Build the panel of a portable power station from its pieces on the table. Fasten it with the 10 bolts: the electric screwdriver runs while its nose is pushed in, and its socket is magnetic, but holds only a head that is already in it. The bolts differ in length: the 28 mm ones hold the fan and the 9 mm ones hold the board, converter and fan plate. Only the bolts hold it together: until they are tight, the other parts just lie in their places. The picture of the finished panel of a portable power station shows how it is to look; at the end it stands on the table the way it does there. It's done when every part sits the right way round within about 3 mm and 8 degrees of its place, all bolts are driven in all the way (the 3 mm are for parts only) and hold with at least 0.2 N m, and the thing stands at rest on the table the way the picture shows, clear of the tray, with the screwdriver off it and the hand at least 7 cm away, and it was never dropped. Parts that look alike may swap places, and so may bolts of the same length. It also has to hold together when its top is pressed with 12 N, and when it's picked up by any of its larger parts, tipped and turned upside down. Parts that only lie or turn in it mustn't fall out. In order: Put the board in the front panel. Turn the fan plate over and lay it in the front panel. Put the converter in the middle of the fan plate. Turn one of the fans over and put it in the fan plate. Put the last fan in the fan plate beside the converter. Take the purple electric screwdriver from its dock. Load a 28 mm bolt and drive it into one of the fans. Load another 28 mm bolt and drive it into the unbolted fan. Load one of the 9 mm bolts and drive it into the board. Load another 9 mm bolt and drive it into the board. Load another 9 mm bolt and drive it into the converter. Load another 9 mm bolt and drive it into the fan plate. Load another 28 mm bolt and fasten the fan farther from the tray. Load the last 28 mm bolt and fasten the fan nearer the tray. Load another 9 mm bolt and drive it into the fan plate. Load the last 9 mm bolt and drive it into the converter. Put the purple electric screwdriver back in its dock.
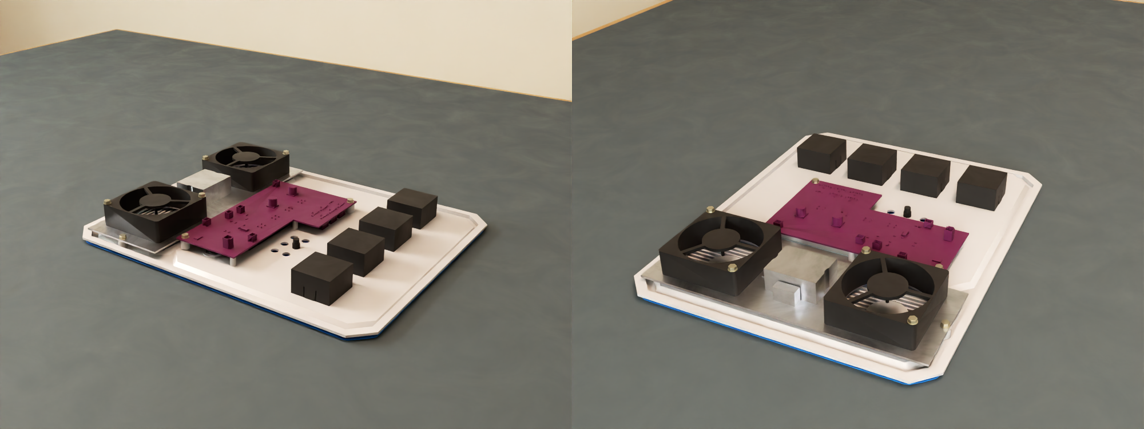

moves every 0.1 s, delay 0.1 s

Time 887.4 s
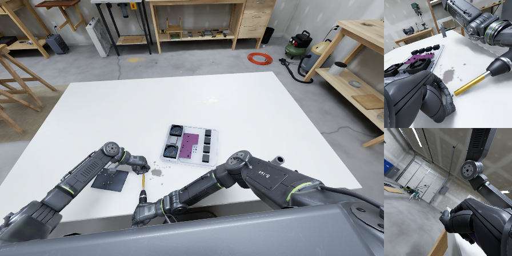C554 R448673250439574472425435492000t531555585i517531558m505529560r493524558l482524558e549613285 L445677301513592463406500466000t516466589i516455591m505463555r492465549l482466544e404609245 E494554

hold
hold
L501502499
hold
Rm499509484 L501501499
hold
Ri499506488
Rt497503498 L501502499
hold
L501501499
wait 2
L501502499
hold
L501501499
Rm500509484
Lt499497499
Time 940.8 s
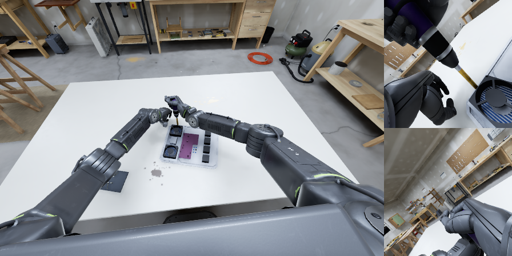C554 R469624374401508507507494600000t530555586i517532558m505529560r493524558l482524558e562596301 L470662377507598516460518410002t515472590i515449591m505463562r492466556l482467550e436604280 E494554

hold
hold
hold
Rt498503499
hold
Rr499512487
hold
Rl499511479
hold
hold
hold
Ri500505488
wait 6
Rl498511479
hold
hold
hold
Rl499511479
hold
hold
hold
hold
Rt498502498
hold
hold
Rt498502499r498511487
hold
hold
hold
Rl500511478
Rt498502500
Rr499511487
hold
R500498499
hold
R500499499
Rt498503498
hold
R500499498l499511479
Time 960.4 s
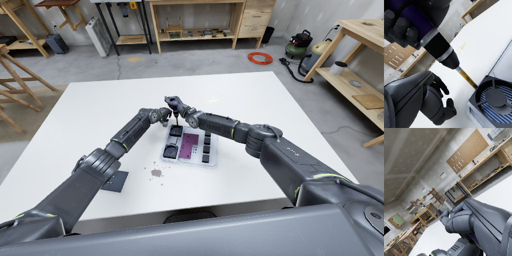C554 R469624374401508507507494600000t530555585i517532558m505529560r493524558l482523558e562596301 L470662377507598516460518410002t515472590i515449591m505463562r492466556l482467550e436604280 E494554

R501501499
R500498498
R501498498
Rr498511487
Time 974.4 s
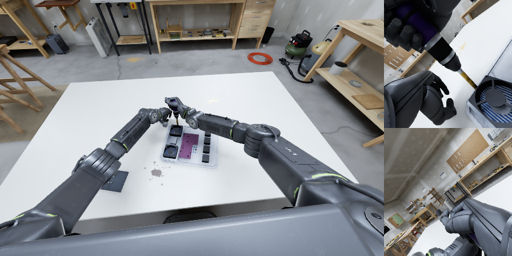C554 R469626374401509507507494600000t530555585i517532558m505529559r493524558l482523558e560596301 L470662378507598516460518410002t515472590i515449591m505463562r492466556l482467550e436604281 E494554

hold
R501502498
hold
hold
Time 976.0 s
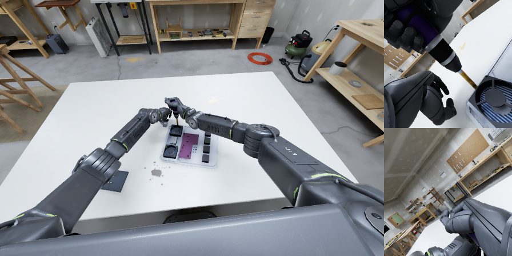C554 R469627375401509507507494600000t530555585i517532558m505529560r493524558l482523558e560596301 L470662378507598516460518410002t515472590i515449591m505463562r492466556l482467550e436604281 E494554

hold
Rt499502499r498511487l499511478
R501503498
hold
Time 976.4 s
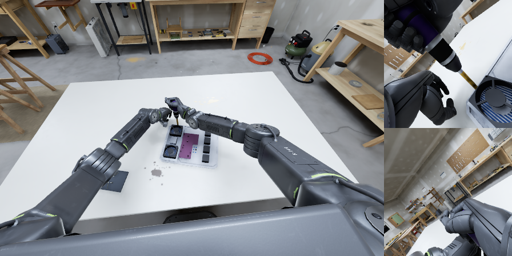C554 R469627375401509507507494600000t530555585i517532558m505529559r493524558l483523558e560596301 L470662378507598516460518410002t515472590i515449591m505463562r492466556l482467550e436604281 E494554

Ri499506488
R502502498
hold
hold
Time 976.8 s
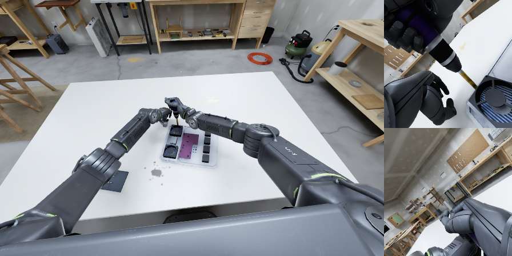C554 R469627375401509507507494600000t531555585i517532558m505529560r493524558l483523558e559596301 L470662378507598516460518410002t515472590i515449591m505463562r492466556l482467550e436604281 E494554

Rl498511479
R501503498
hold
Rm499509484
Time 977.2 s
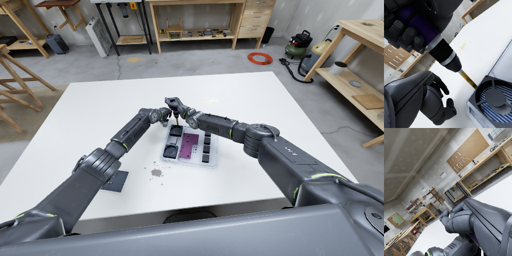C554 R469627375401509507507494600000t531555585i517532558m505529560r493524558l482523558e560596301 L470662378507598516460518410002t515472590i515449591m505463562r492466556l482467550e436604281 E494554

hold
R502502499
hold
Rt498502499
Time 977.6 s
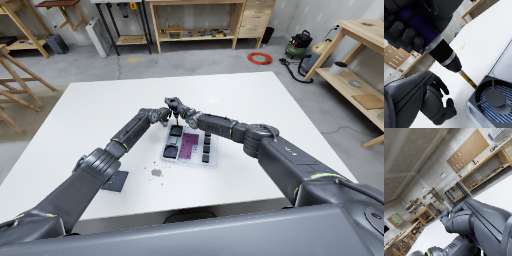C554 R469627375401509507507494600000t531555585i517532558m504529559r493524558l482523558e559596301 L470662378507598516460518410002t515472590i515449591m505463562r492466556l482467550e436604281 E494554

R502503498
Rl499511479
R502502498
hold
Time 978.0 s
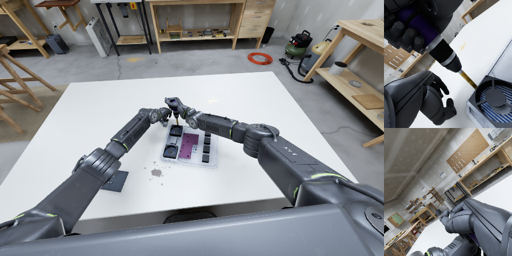C554 R469627375401509507507494600000t530555585i517532558m504529559r493524558l482523558e559596301 L470662378507598516460518410002t515472590i515449591m505463562r492466556l482467550e436604281 E494554

hold
Rr499511487
hold
hold
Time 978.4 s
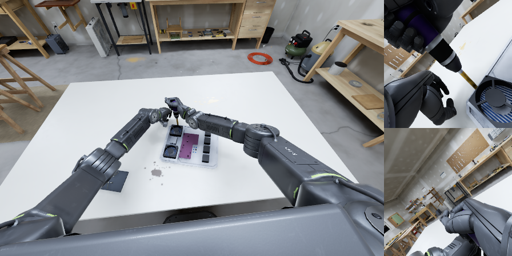C554 R469627375401509507507494600000t530555585i517532558m504529559r493524558l482523558e560596301 L470662378507598516460518410002t515472590i515449591m505463562r492466556l482467550e436604281 E494554

hold
hold
Re493524482
hold
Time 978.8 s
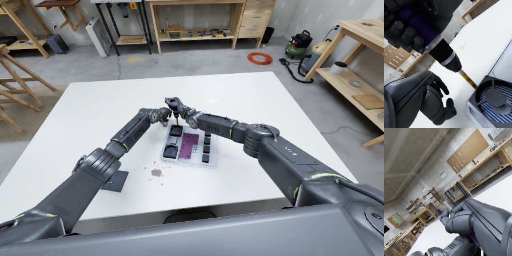C554 R469627375401509507507494600000t530555585i517532558m504529559r493524558l482523558e560596301 L470662378507598516460518410002t515472590i515449591m505463562r492466556l482467550e436604281 E494554

hold
R504504499499501501500
hold
R502503499t498503499
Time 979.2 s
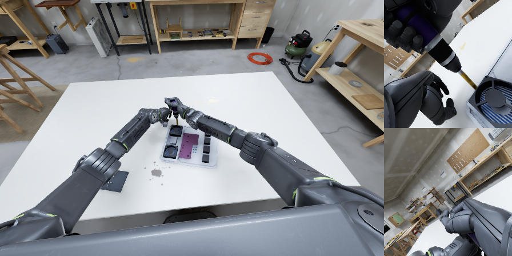C554 R469627374401509507506494600000t530555585i517532558m504529559r493524558l482523558e558602297 L470662378507598516460518410002t515472590i515449591m505463562r492466556l482467550e436604281 E494554

hold
Rm500509484
hold
R501503498
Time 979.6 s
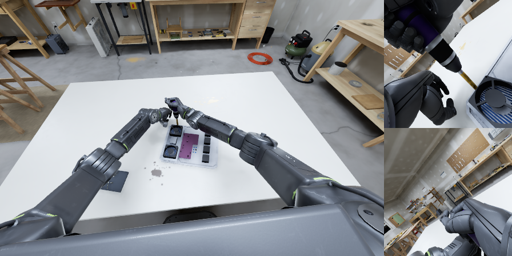C554 R469627375401509507506494600000t530555586i517532558m504529559r493524558l482523558e558602297 L470662378507598516460518410002t515472590i515449591m505463562r492466556l482467550e436604281 E494554

hold
hold
hold
hold
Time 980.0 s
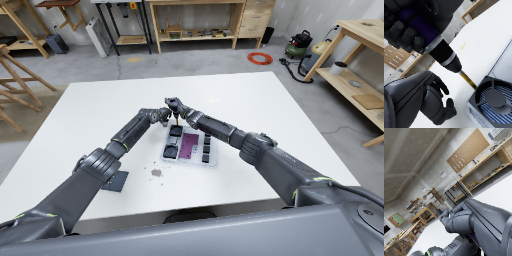C554 R469627375401509507506494600000t530555586i517532558m505529559r493524558l482523558e558602297 L470662378507598516460518410002t515472590i515449591m505463562r492466556l482467550e436604281 E494554

R502503498
hold
hold
hold
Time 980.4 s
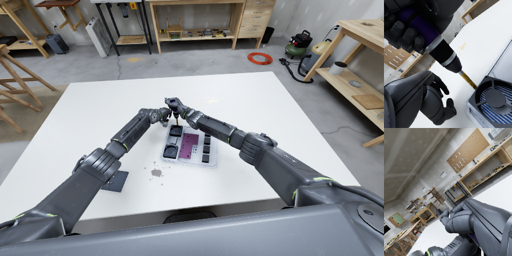C554 R469627375401509507506494600000t530555586i517532558m505529559r493524558l482523558e558602297 L470662378507598516460518410002t515472590i515449591m505463562r492466556l482467550e436604281 E494554

R501503499l500511478
hold
R501503499
Rr498511486
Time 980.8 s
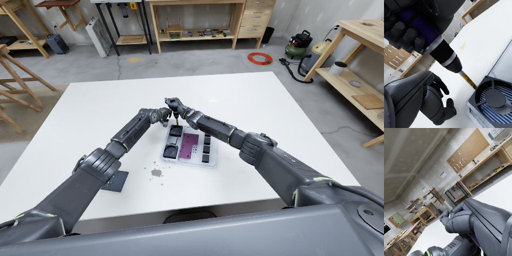C554 R469627375401509507506494600000t530555586i517532558m505529559r493524558l483523558e558602297 L470662378507598516460518410002t515472590i515449591m505463562r492466556l482467550e436604281 E494554

Rl499511478
hold
hold
hold
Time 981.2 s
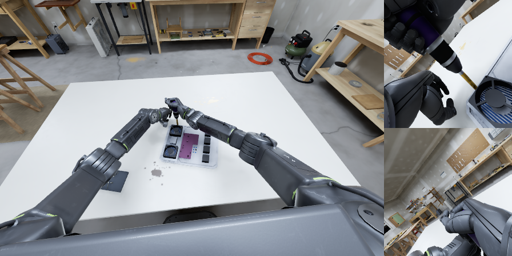C554 R469627375401509507506494600000t530555586i517532558m505529559r493524557l483523558e558602297 L470662378507598516460518410002t515472590i515449591m505463562r492466556l482467550e436604281 E494554

Re497504497
hold
hold
Rl498511479
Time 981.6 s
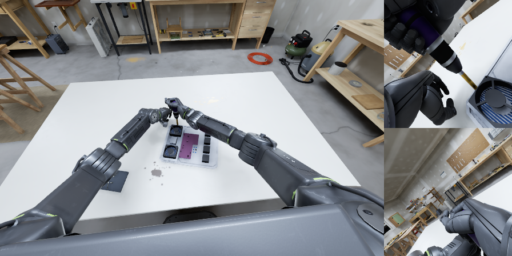C554 R469627375401509507506494600000t530555586i517532558m505529559r493524557l483523558e558603296 L470662378507598516460518410002t515472590i515449591m505463562r492466556l482467550e436604281 E494554

Ri500506489
Rt499502498
hold
R502503498
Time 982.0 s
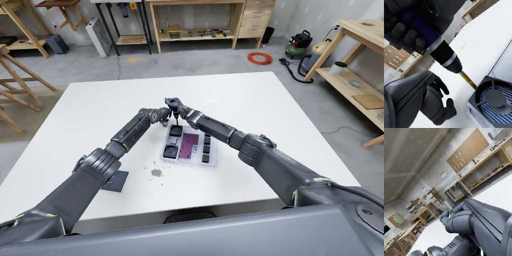C554 R469627375401509507506494600000t530555586i517532558m505529559r493524557l482523558e558603296 L470662378507598516460518410002t515472590i515449591m505463562r492466556l482467550e436604281 E494554

hold
Rl499511479
Rr499512487
hold
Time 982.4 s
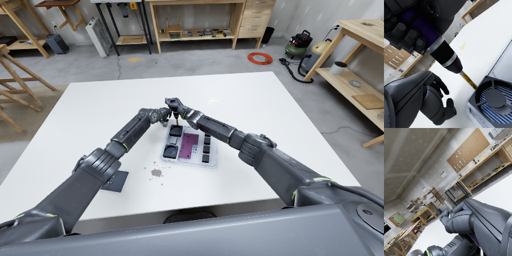C554 R469627374401509506506494600000t530555585i517532558m505529559r493524557l482523558e558603296 L470662378507598516460518410002t515472590i515449591m505463562r492466556l482467550e436604281 E494554

hold
R501503499
hold
Ri500506488
R502503498r498511487
hold
R502503498m499509485
hold
Rt498502500
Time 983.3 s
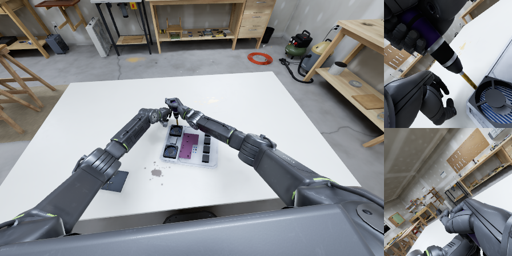C554 R469628375401509507506494600000t530555586i517532558m504529559r493524558l482523558e558603296 L470662378507598516460518410002t515472590i515449591m505463562r492466556l482467550e436604281 E494554

hold
hold
Ri499506488
hold
Rt498503498
hold
hold
hold
hold
Rm500509485
hold
hold
hold
hold
hold
hold
hold
hold
Rl500511478
hold
hold
hold
Rl499511478
hold
hold
Rr499511487
hold
hold
hold
hold
Rl498511479
hold
hold
Rl499511479
hold
hold
hold
hold
hold
hold
hold
hold
hold
hold
hold
Rt499503498
Rr498511487
hold
hold
hold
hold
hold
hold
hold
hold
Rt498503499
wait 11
Rm499509485
hold
hold
hold
hold
Rr499511486e499493506
Re500488510
Rt498502498e501483513
Re500482515
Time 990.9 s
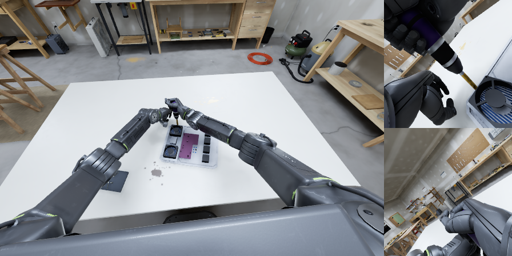C554 R469628375401509506506494600000t530555586i517532558m504529560r493524557l482523558e558602297 L470662378507598516460518410002t515472590i515449591m505463562r492466556l482467550e436603281 E494554

Re499480515
R502499499l499511478e500482514 L498496496500499500500
R502492499 L493489490499498499500
R502482498i500505487 L485487479499496499500
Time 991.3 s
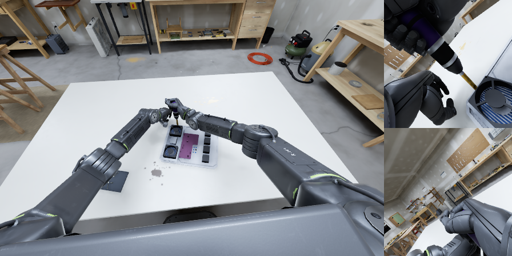C554 R469628375401509507506494600000t530555585i517532558m504529560r493524557l482523558e559596301 L470662378507598516460518410002t515472590i515449591m505463562r492466556l482467550e436604281 E494554

R502471497r499511487 L476489466498493498500
R500464489500503500500t498502500e522504496 L470494456498491497500
R499468475501506500500m500509484 L468497452497490496500
R497477461501508501500 L467500453497490496500
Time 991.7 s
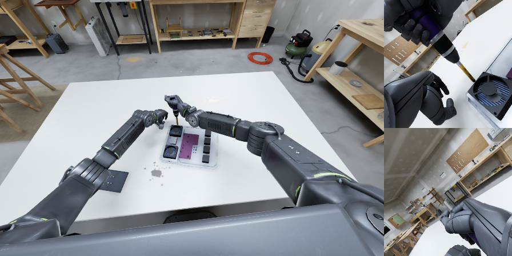C554 R469621374401508508508495600000t530555585i517532558m504529560r493524558l482523558e563595301 L464659369508598515466517408002t515472590i515449591m505463562r492466556l482467550e426608271 E494554

R496485449501511500500e521516485 L465502452497490496500
R496492441500514500500 L462503450497489496500
R495498434499516499500r498511487 L460504447496489496500
R495500431499517499500t499503498e503523481 L459503444496488496500
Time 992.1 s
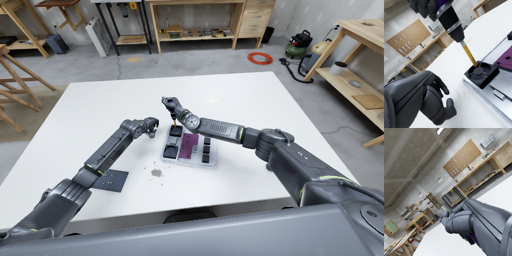C554 R468615362402507519518494598000t530554586i517531558m505529559r493524558l482523558e571599297 L454659355511598514477516404002t515472590i515449591m505463562r492466556l482467550e415611258 E494554

R496501430499517500500i499506488 L459504443496488496500
R496500430500517500500 L459504443496488496500
R496500432500517501500e483529473 L460504444496489496500
R496499434500517501500e479532467 L460504444496488496500
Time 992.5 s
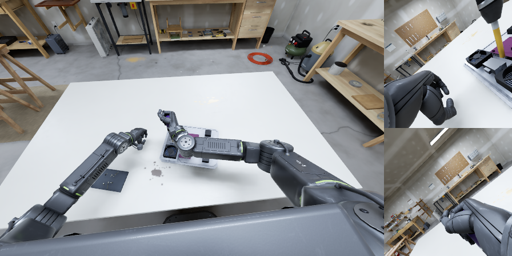C554 R467616342407508536535495593000t530555586i517531557m504529559r493524558l482523557e572607291 L441660339514598512490513401002t515472590i515449591m505463562r492466556l482467550e405611241 E494554

R496499441501515501500e477533461 L460503444496488496500
R497499449501513501500e478533457 L459503444496488496500
R498498460501510501500 L460503444496488496500
R499498470500508501500t498503498e485521467 L461503444496488496500
